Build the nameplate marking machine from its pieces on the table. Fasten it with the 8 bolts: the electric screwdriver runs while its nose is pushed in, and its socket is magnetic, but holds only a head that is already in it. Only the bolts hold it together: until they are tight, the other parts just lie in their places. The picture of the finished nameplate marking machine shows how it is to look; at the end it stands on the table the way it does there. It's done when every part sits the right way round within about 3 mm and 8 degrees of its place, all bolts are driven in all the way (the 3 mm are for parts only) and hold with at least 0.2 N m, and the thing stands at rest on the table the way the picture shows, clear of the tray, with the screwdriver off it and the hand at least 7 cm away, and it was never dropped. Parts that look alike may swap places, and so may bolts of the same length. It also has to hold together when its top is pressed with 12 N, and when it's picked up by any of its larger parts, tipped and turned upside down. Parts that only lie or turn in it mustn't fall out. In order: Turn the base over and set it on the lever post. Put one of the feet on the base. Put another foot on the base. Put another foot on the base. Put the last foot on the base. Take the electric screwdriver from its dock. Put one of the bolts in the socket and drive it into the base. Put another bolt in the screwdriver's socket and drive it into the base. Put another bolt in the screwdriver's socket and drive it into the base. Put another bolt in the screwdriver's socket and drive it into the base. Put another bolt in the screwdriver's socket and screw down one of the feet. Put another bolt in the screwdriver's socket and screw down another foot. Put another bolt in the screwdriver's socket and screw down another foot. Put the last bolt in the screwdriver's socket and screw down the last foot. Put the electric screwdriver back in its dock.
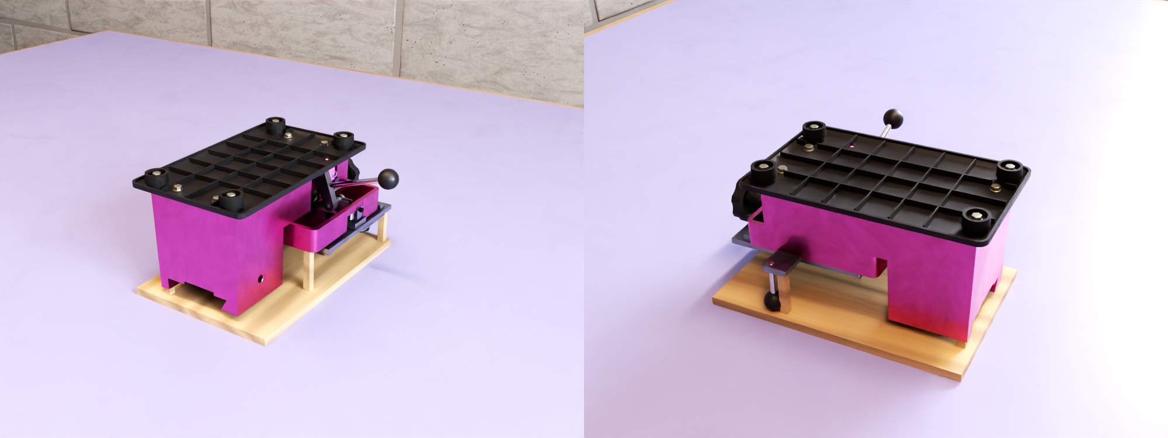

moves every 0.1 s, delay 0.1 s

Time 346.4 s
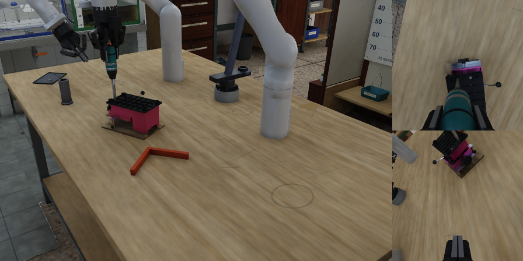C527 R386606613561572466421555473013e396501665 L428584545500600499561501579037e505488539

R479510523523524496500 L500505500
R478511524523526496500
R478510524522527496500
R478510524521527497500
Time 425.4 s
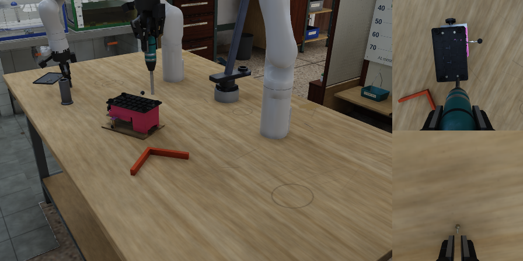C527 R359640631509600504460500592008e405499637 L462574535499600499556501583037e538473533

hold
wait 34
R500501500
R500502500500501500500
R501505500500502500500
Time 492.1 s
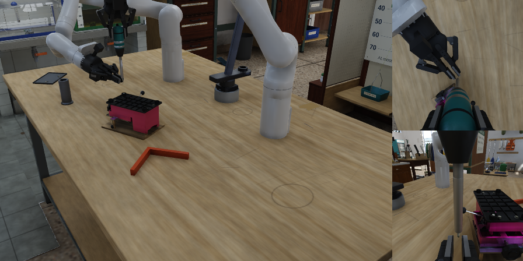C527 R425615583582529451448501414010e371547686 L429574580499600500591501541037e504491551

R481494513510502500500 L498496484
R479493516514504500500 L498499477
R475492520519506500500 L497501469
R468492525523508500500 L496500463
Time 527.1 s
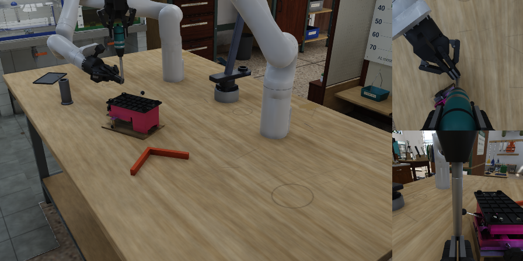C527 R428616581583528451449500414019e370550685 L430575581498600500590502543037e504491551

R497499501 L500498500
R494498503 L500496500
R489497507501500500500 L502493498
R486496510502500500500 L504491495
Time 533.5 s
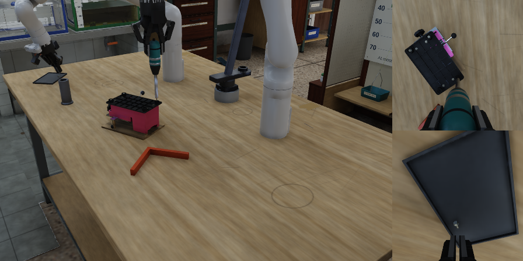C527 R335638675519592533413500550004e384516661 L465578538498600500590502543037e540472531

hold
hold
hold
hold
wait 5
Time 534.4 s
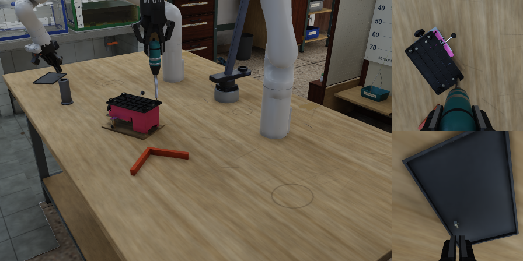C527 R335638675519592533413500550004e384516661 L465578538498600500590502543037e540472531

hold
hold
hold
hold
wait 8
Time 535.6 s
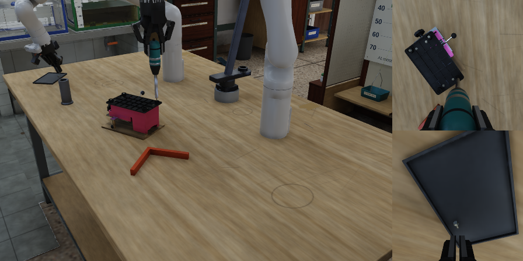C527 R335638675519592533413500550004e384516661 L465578538498600500590502543037e540472531

hold
hold
hold
hold
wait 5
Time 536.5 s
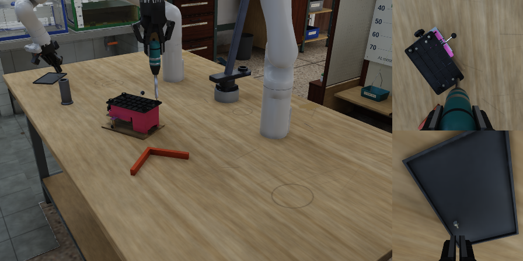C527 R335638675519592533413500550004e384516661 L465578538498600500590502543037e540472531

hold
hold
hold
hold
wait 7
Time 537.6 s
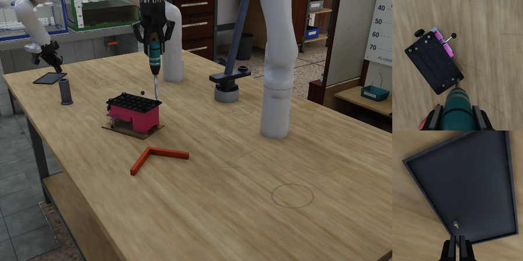C527 R335638675519592533413500550004e384516661 L465578538498600500590502543037e540472531

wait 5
L500500500
L500501500
L500501500
L500501500
L500501500
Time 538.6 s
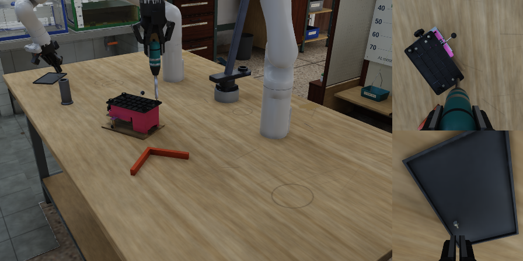C527 R335638675519592533413500550004e384516661 L465578538498600500590502543037e540472531

L500501500
L500501500
hold
L500500500
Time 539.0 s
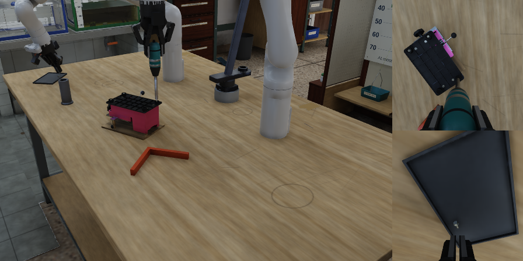C527 R335638675519592533413500550004e384516661 L465579538498600500590502543037e540472531

L500500500
hold
hold
hold
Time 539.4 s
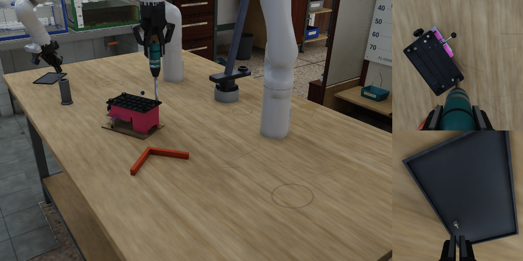C527 R335638675519592533413500550004e384516661 L465580538498600500590502543037e540472531

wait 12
L500500500
hold
hold
L500500500
L500501500
L500501500
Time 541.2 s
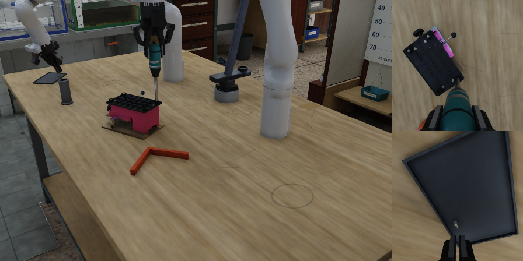C527 R335638675519592533413500550004e384516661 L465580538498600500590502543037e539472531

L500501500
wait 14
R500501500 L500502500
R501502500 L500504500
R501505500 L500506500
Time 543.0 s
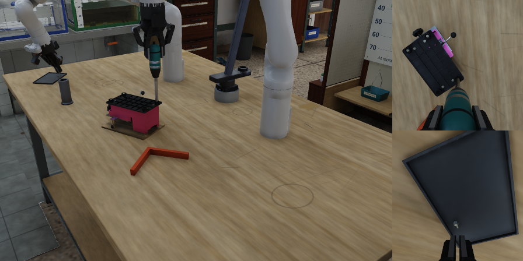C527 R335638675519592533413500550004e384516661 L465581538498600500590502543037e539472531

R501508500 L500506500
R500508500 L500506500
R500506500
R499503499
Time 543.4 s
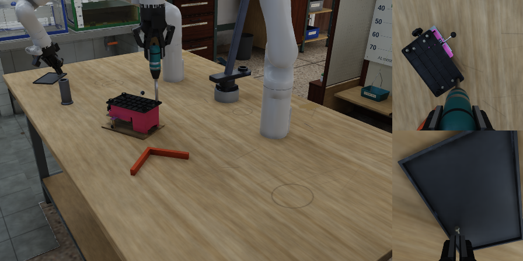C527 R335641675519592533413500550004e383518660 L465581538499600500590501543037e539473531

R498501498
R496500496 L500505500
R494500495
R493501495
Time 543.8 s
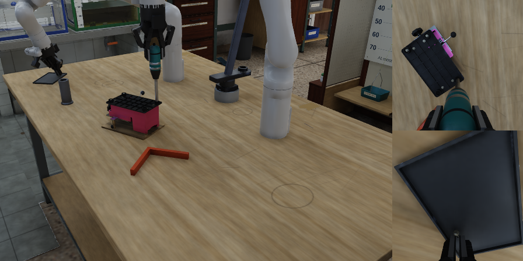C527 R334642674519592533413500550004e382519660 L465582538499600500590501543037e539473531

R493500495
R495500496
R496501496500500500505
R498501499 L500505500
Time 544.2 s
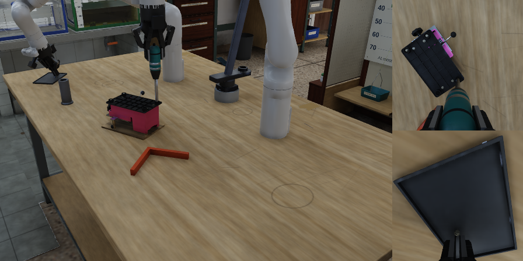C527 R331642672519592533413500550004e381521659 L465582538498600500590502543037e539473531

hold
R500497501
R500493501
R500491500 L500505500
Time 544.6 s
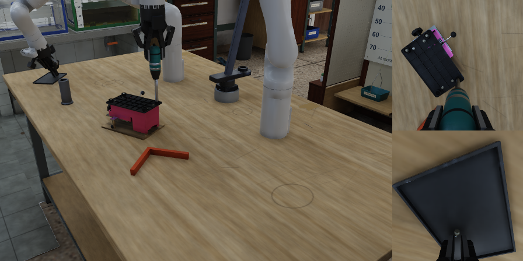C527 R331641672519592533413500550008e381521659 L465582538498600500590502543037e539473531

R500492500
R500495500
hold
hold
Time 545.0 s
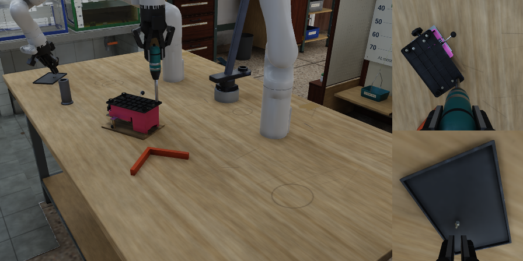C527 R331638672519592533413500550008e382519659 L465582538498600500590502543037e539473531

hold
L500505500
hold
R500500500
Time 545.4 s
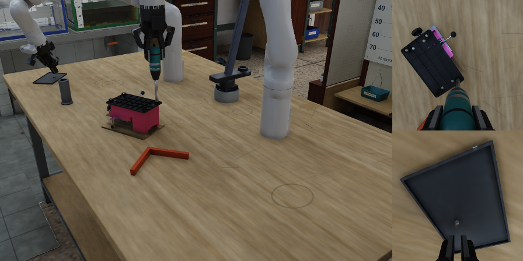C527 R331638672519592533413500550008e382519659 L465582538498600500590502543037e539473531

hold
hold
hold
L500505500
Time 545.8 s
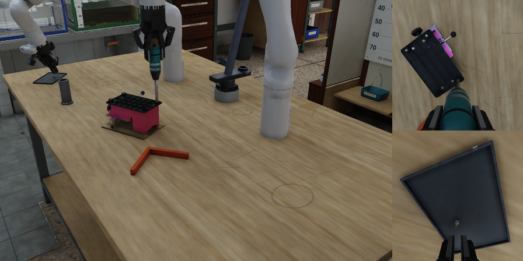C527 R331638672519592533413500550008e382519659 L465582538498600500590502543037e538473531

hold
hold
hold
hold
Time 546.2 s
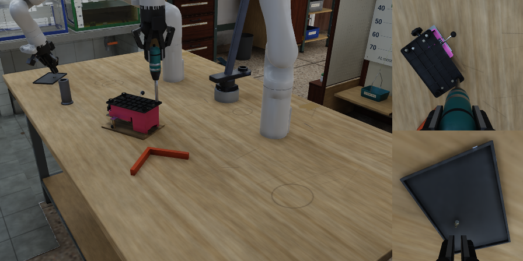C527 R331638672519592533413500550008e382519659 L465582538498600500590501544037e539473531

hold
hold
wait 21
L500503500
R500499500 L500501500
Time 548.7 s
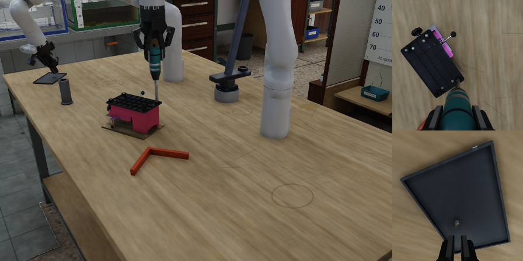C527 R331638672519592533413500550008e382519659 L465582538498600500590501543037e538473531

R500499500499500500500 L501496500
R500498500498501501500 L501490500
R501500501495503504500 L501484500
R501501500491505506500 L500477500
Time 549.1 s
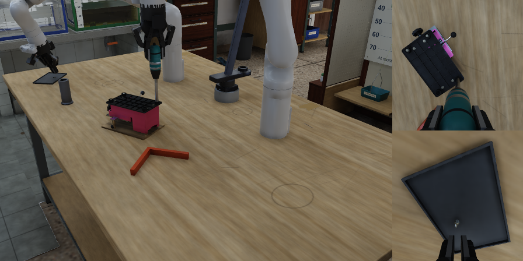C527 R331638671519593531414500551008e383517661 L465580538498600500590502543037e540472531

R501502501489507508500 L499482500
R502503499487507509500 L499489500
R502502500488506508500 L499493500
R501501501491505505500
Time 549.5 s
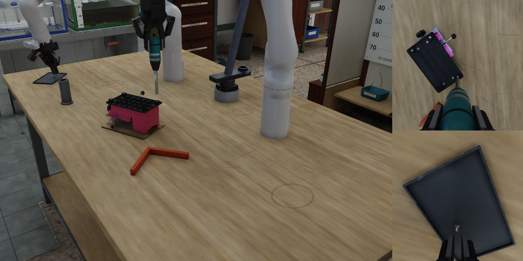C527 R331639672510598514419499559008e388510672 L465574538498600500590502543037e542472531

R500500500495503503500
R500500500498501501500
hold
hold
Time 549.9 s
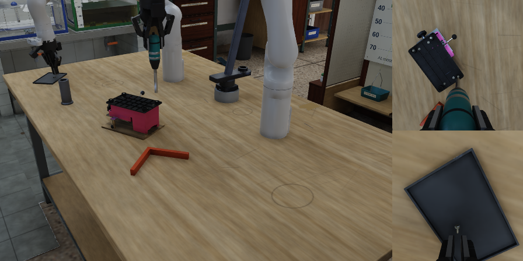C527 R331639671506600508421500562008e389509675 L465573538498600500590502543037e542472531

hold
hold
hold
hold
hold
hold
R500500500
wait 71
R500501500
R500503501500499500500
R500506501500498500500
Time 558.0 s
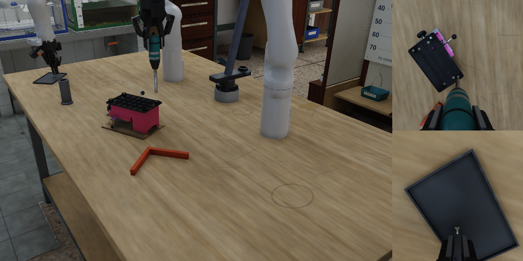C527 R331639672506599508421500561008e389509675 L465573538498600500590502543037e542472531

R500507501
R500507500500499500500
R500505500
R500503500
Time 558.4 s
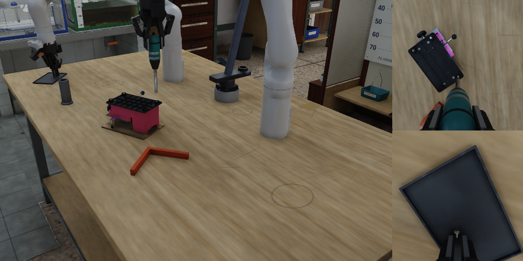C527 R331642672506599508420500560008e388511675 L465573538498600500590502543037e542472531

R500501500
hold
R500500500500500500492
hold
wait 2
